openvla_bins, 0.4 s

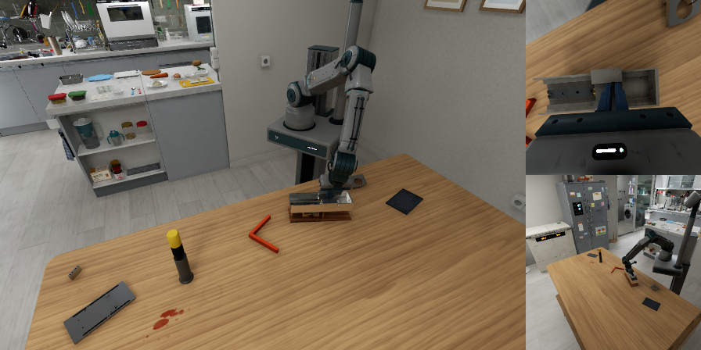R 269 76 1086, 1 51 86, 100 -4 2, 6. Base. Camera 811, -2 -81 -59

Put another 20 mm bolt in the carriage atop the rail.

128 129 127 128 128 128 0 128 128 128
